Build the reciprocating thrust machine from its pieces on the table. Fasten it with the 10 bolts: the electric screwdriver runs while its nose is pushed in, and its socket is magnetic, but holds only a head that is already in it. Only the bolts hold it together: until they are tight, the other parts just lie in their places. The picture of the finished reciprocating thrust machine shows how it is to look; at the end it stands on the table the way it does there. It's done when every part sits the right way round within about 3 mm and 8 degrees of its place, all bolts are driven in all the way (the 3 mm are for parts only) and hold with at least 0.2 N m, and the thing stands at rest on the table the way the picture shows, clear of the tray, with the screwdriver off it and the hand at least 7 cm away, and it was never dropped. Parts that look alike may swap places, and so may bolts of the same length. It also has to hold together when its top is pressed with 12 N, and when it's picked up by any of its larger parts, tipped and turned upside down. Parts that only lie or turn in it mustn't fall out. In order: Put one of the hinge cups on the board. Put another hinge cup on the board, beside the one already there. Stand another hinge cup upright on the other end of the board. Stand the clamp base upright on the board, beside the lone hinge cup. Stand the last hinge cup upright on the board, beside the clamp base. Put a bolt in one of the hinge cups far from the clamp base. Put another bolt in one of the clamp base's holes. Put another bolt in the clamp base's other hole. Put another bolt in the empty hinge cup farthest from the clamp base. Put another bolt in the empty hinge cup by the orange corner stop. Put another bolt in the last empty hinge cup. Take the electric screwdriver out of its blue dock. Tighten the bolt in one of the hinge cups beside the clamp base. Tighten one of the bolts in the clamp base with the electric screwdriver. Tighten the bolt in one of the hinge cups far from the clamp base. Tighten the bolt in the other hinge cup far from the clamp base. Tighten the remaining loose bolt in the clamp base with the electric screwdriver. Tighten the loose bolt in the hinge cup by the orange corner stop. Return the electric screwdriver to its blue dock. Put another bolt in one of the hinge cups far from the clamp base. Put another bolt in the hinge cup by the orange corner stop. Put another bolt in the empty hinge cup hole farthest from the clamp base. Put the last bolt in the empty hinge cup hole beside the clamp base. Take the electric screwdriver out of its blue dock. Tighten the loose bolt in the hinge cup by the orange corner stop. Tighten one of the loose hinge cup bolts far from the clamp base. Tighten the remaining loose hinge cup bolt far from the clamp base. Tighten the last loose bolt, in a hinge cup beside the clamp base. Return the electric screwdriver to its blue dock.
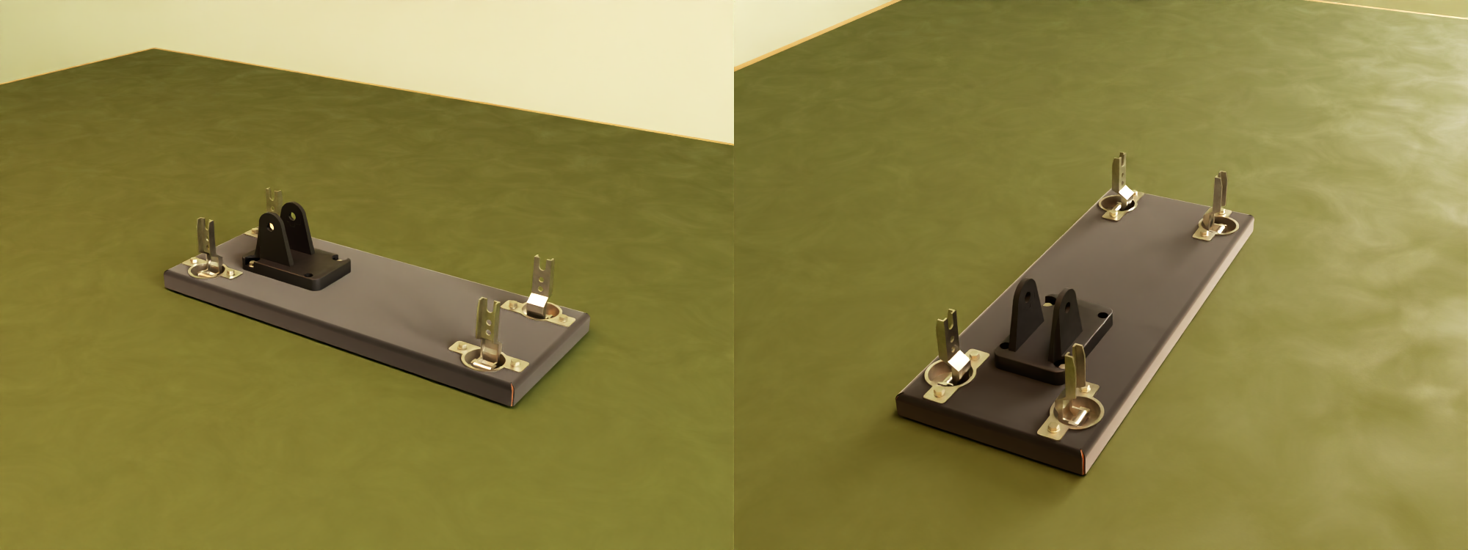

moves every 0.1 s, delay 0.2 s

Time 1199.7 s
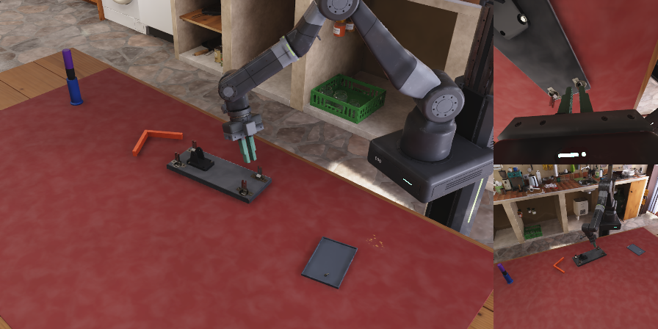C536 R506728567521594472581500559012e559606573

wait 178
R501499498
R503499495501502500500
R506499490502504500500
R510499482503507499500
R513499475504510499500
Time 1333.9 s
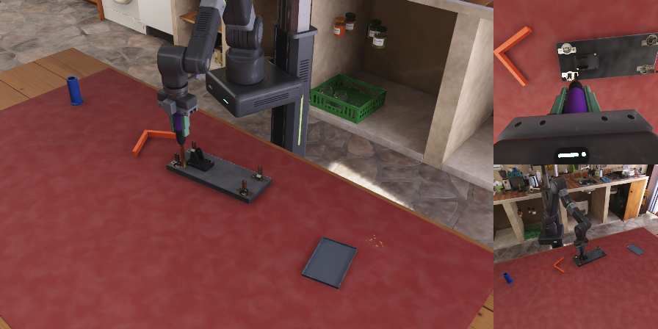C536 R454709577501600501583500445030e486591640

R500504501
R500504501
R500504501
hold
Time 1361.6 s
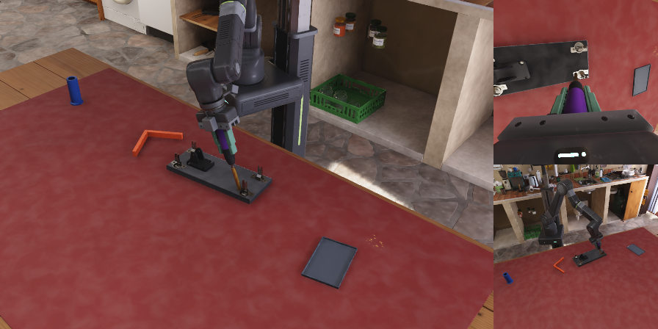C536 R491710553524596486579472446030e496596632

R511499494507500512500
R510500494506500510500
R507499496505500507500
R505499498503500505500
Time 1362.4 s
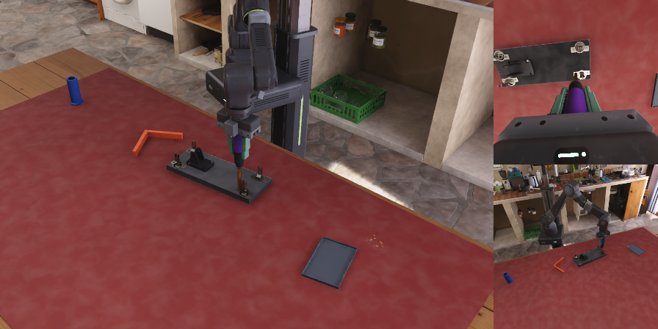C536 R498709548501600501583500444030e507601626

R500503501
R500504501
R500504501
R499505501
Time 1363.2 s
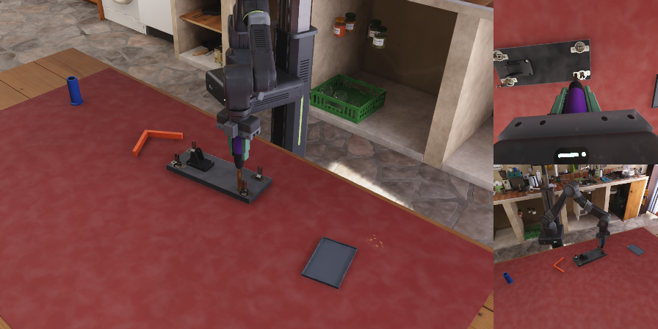C536 R498710548501600501583499444030e507601625

hold
hold
hold
hold
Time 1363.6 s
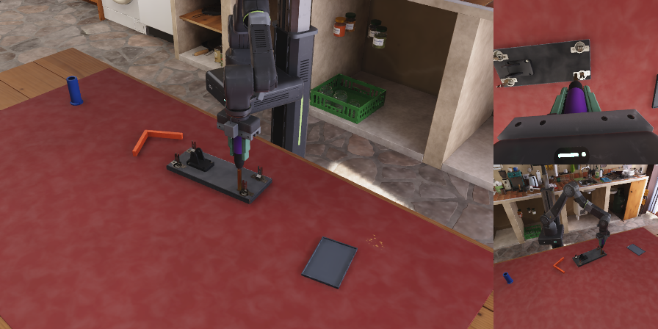C536 R498710548501600501583500444030e507602625

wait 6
R499503501500500499500
R497500502499500498500
R495497504497500496500
R492498507495500493500
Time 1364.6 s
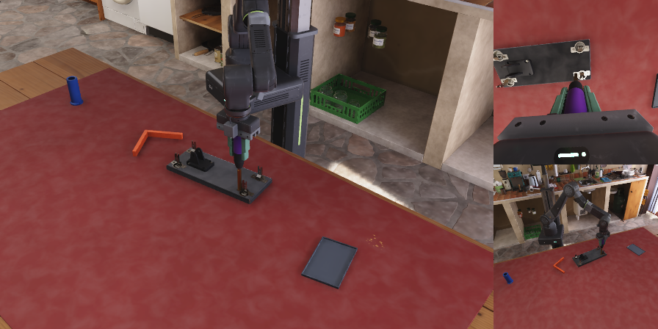C536 R497710548503600501583498444030e507601626

R490501508493500491500
R488502508493500489500
R488503508493500489500
R488504508492500489500
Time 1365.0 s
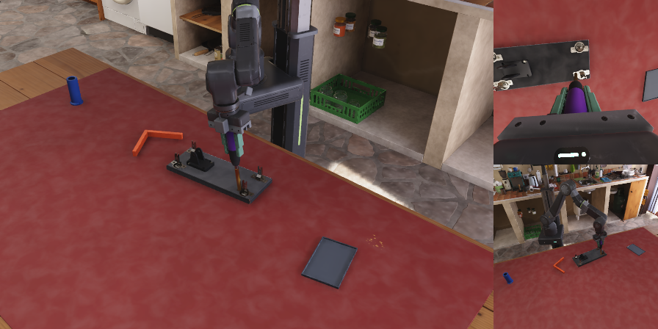C536 R494709551515599492582483445030e502598629

R490504508493500491500
R492503506495501493500
R496502503497501496500
R499499501
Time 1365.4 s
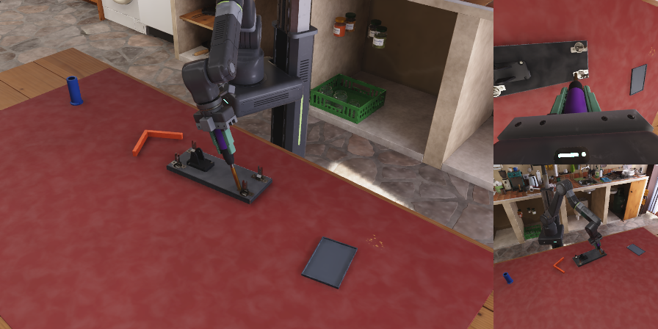C536 R489711554531593481577464448030e494595632

R502497500500500502500
R503496499501500503500
R503495499502500503500
R502495500501500502500
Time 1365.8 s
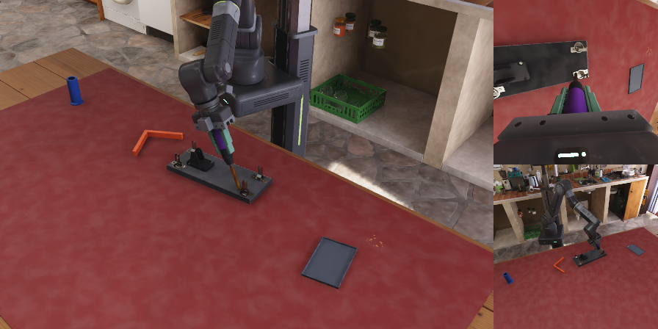C536 R489711554532593481577463448030e493595633

R501495500
R500494501500500501500
R500494501
hold
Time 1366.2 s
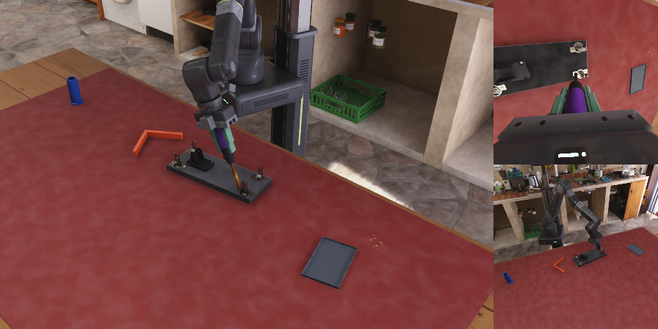C536 R489709554529594483578466447030e495595633

hold
R500498501
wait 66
R499495502
R498490503
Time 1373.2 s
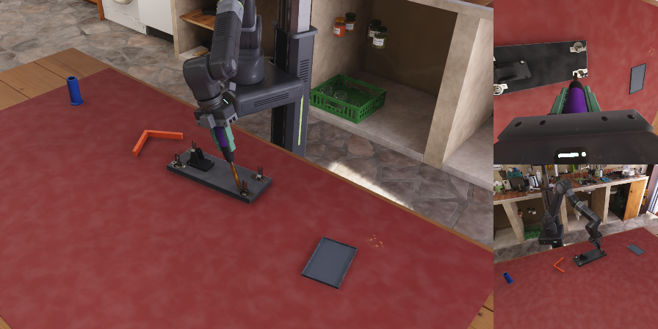C536 R489708554528594483578467447030e495595634

R497483504
R497479506501500501500
R503479508502500504500
R512481509504500507500
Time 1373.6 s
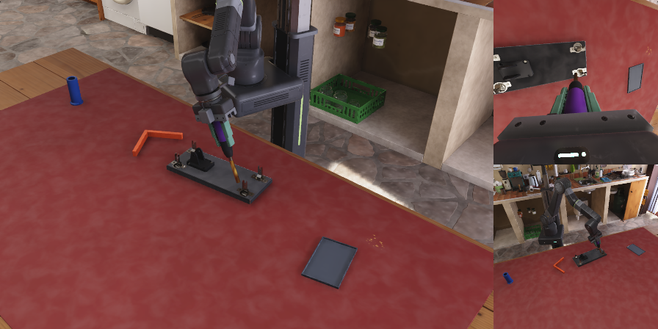C536 R488704555528594483578467447030e495593636

R523486511507500510500
R531492512508500512500
R532500511508500513500
R528504510507500511500
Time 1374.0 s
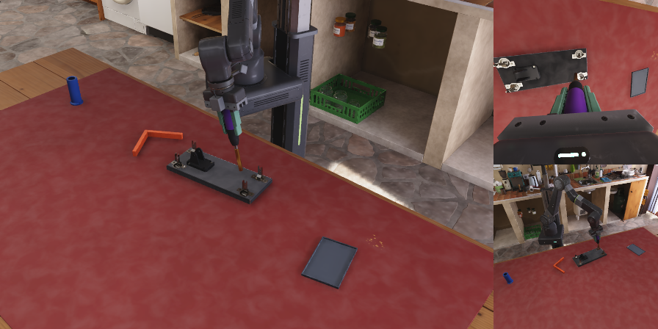C536 R495697559517598491581481445030e500589641

R519509508505500507500
R511511505503500504500
R505510503
R501506501
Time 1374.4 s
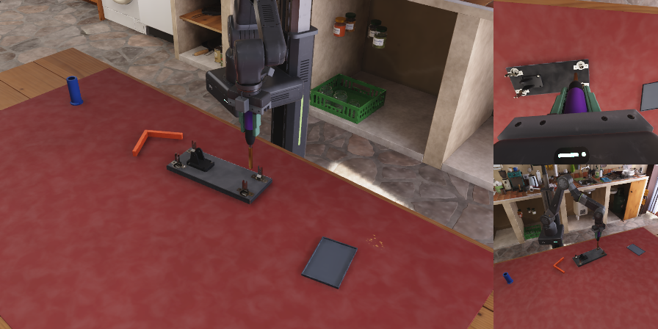C536 R506700562502600500583498444030e510590640

R500502501
R500500501
hold
hold
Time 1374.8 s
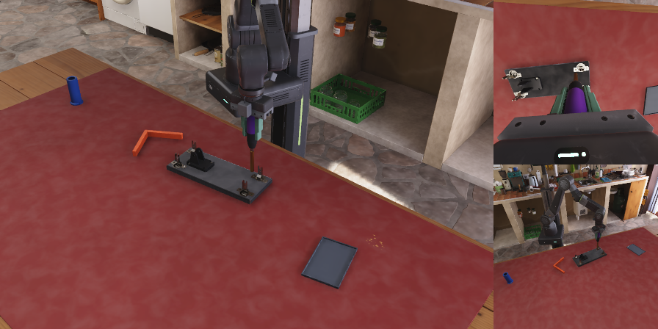C536 R507703562501600501583499444030e511591638

hold
R499498501500500501500
hold
R500499501
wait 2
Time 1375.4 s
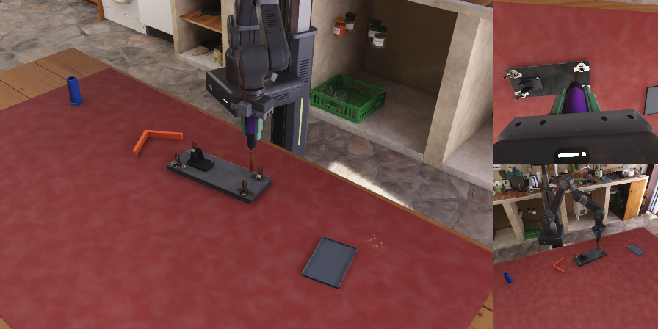C536 R507703562501600501583500444030e511591638

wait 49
R503500503499500502500
R507503506497499504500
R511505509496499507500
R512506510496500508500
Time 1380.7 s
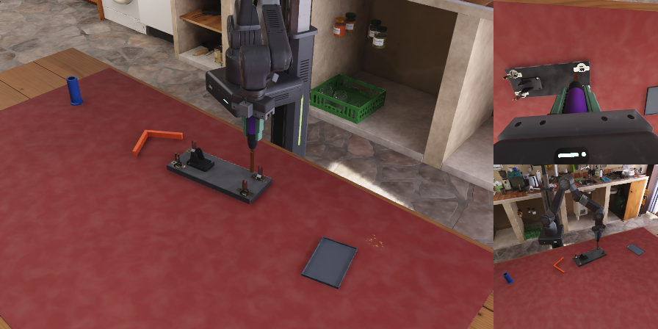C536 R508703563499600500583501444030e512591638

R512505509496500507500
R509504507497500506500
R505503505498500504500
R501503502
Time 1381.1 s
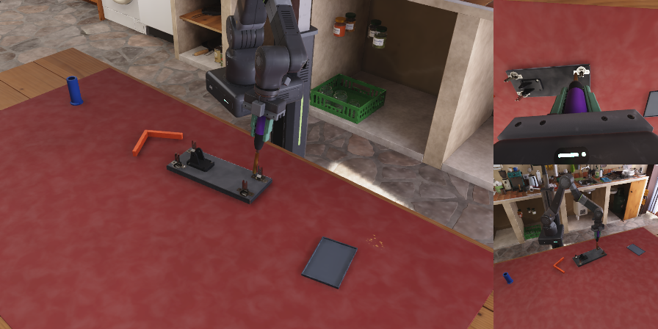C536 R513706566488599494583507444030e517590641

R500502500
R499501500
R498500501
R497500500
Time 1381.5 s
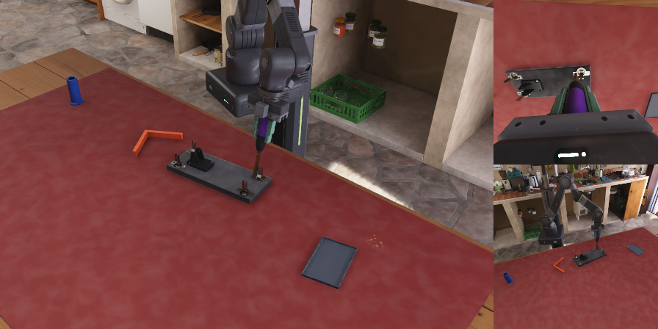C536 R514708567485599493583509444030e519590641

R496500499501500499500
R494500498502500498500
R492499498502501496500
R491499497503500493500
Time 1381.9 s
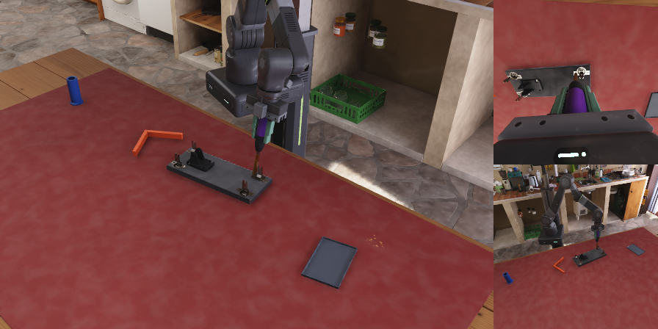C536 R513708566487599494583508444030e518591641

R490499496504500492500
R490500496504500492500
R494500498502500496500
R498500500501500499500
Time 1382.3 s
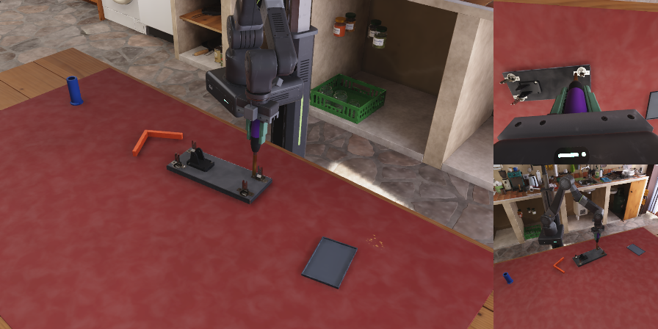C536 R509708565499600500583501444030e514592638

R500500501
hold
R500501501
hold
R500502501
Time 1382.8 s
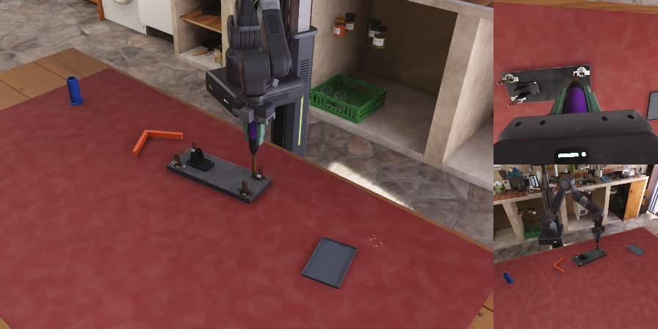C536 R508708564501600501583500444030e512593637

hold
R500503501
hold
R499503501
hold
R499503501
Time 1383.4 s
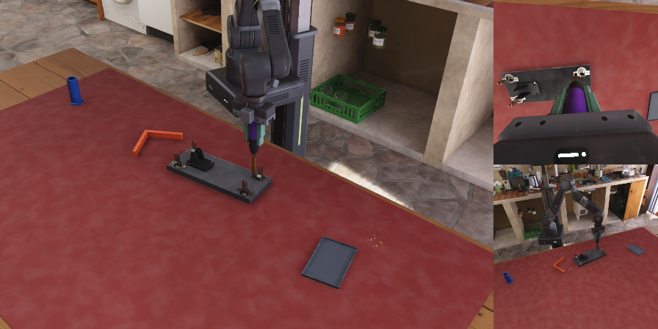C536 R508709564501600501583500444030e512593636

R500503501
R500504501
hold
hold
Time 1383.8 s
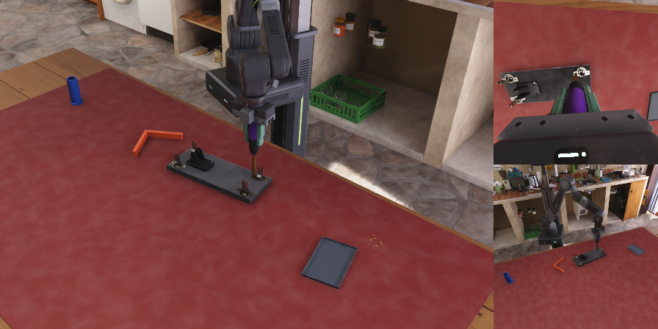C536 R508709564501600501583500444030e512593636

R500504502
hold
R499504501
R499504501
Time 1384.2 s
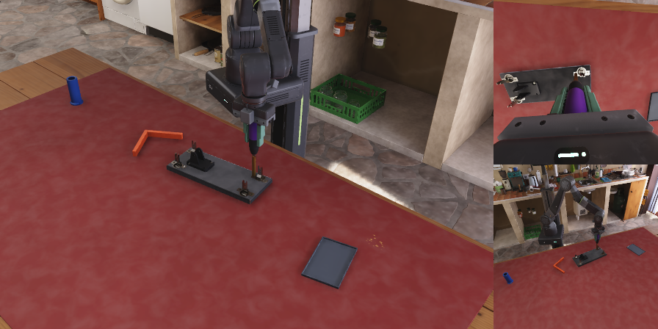C536 R508709564501600501583500444030e512593636

R500505501
hold
hold
R499505502
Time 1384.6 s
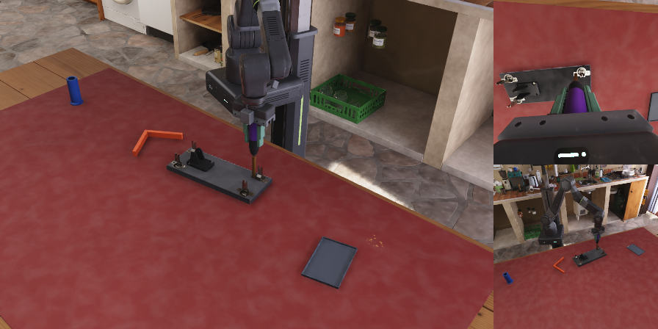C536 R508709564501600501583500444030e512593636

hold
hold
R500505501
hold
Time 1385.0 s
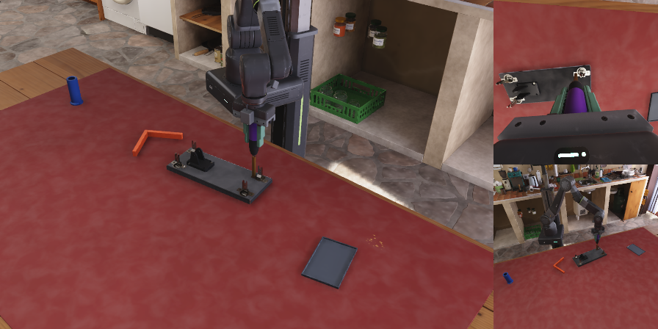C536 R508710564501600501583500444030e512593636

R500506501
hold
hold
hold
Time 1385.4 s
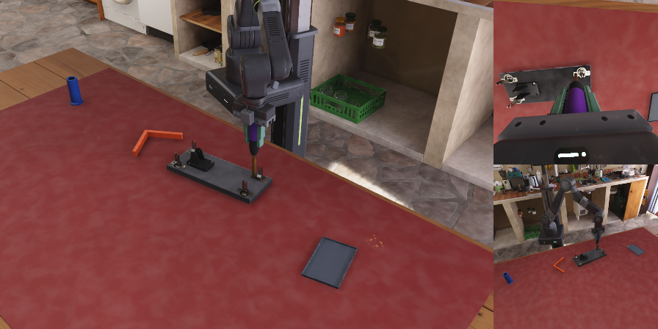C536 R508710564501600501583500444030e512593636

R499506501
hold
hold
hold
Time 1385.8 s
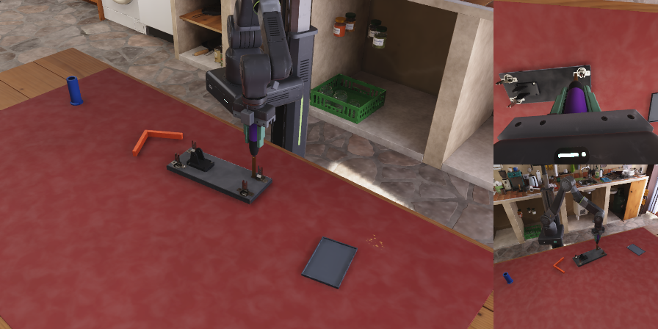C536 R508710564501600501583500444030e512594635

hold
hold
hold
hold
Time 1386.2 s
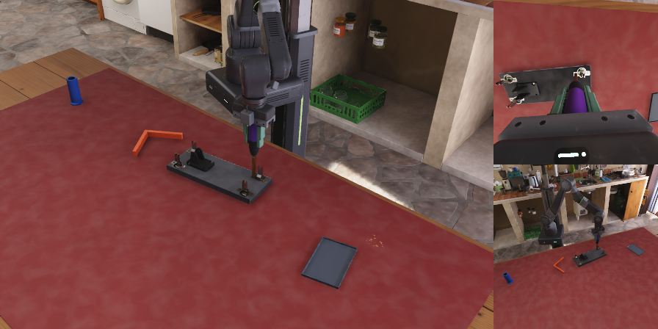C536 R508710564501600501583500444030e512594635

hold
hold
hold
hold
